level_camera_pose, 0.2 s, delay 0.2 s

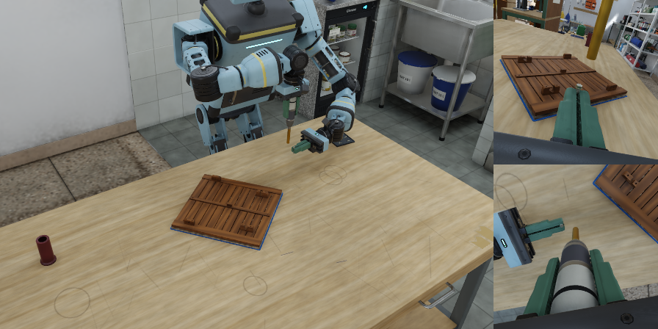R 178 849 1549, 0 100 0, -82 0 -57, 31. L 211 1013 1563, -80 6 -60, -60 0 80, 2. Base. Camera 1143, 1 57 82, 100 -3 0
R544712637500600500418500443031 L553753641420506440440500580002 B500500500

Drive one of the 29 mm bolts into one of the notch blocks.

R547714640500600500418500443001 L551754639420506440440500580000
